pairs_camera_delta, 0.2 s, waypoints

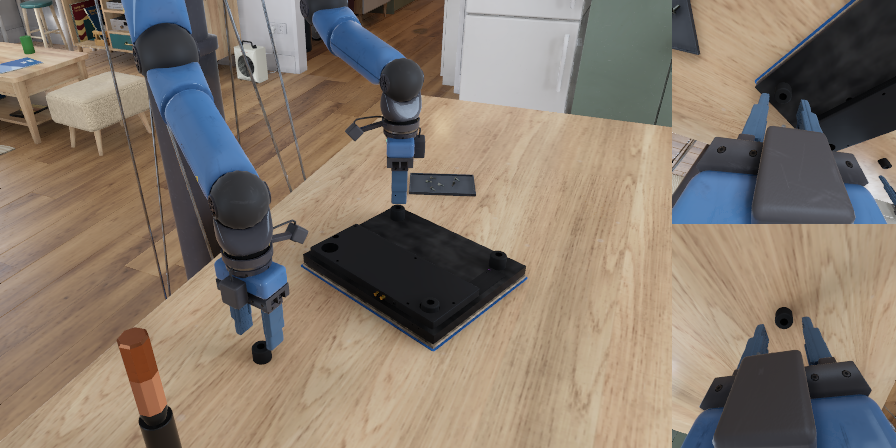R -114 159 865, 4 85 53, -82 -28 51, 50. L 124 -65 1148, 3 85 52, -9 52 -85, 42. Base. Camera 638, -4 -85 -52

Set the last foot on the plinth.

R: position x=-1 y=+9 z=+5 | base forward=+0 left=+0 turn_left=+0.0
